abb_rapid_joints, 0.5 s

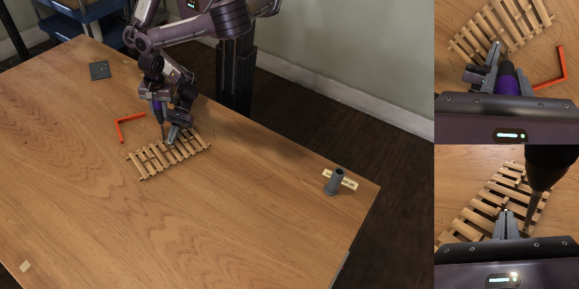R joints 30 15 -102 89 54 -52 -139, 429 75 30, 80 22 -56, 26 -97 -1, 2. L joints 104 15 -119 102 -63 8 26, 431 40 166, 1 0 -100, 50 -86 0, 31. Torso joints 770. Base. Camera 994 727 964, -53 -40 -75, -61 79 1
T_ROB_R: MoveAbsJ [29.8,15.4,-102.1,88.9,53.5,-51.8,-139.0], vmax, fine, tool0;
T_ROB_R: g_MoveTo 1.6;
T_ROB_L: MoveAbsJ [104.5,15.5,-118.7,102.5,-63.3,7.8,25.7], vmax, fine, tool0;
T_ROB_L: g_MoveTo 31.1;
Set_torso [769.9];
Set_base [0.0,0.0,0.0];

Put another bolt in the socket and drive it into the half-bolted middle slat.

T_ROB_R: MoveAbsJ [29.6,15.5,-101.8,88.7,52.6,-52.0,-138.5], vmax, fine, tool0;
T_ROB_R: g_MoveTo 0.0;
T_ROB_L: MoveAbsJ [104.1,15.6,-118.9,102.3,-62.9,7.7,25.4], vmax, fine, tool0;
T_ROB_L: g_MoveTo 0.0;
Set_base [0.0,0.2,0.0];
